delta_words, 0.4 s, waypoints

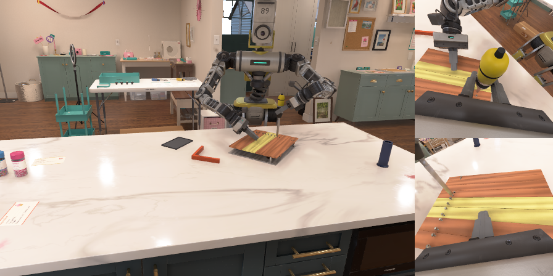R 253 505 1416, 78 58 -24, -30 0 -95, 0. L 372 380 1471, -66 63 41, 53 1 85, 31. Base. Camera 559, 1 34 94, 100 -2 0

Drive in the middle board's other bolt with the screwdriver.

R down 3 away 1 tipaway 0 open 1 L down 8 tipaway 0 close 10 B500500500
